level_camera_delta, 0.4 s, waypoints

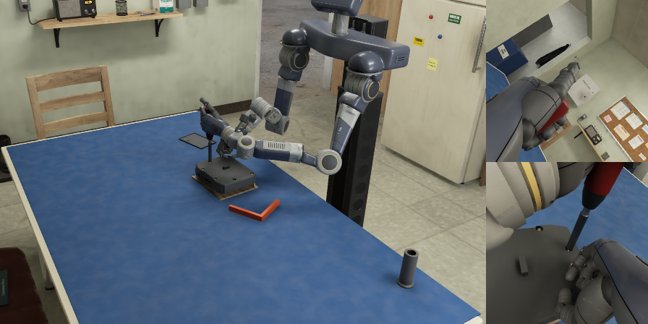R -34 902 1788, -3 93 -36, -100 0 9, 4, tips 17 33 107, 18 61 108, 6 44 74, -10 40 66, -21 39 59. L -114 701 1833, -18 -26 95, 95 20 23, 0, tips 69 -94 79, 21 -46 89, 5 -34 78, -11 -29 64, -27 -38 72. Base. Camera 1728, 1 45 89, 100 -2 0

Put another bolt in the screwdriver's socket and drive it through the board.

R500500500500500500499t500500500i500500501m500500500r500500500l500500500 L500509501499500500501t496498501i500502495m500499493r500498496l500499497 B500500500
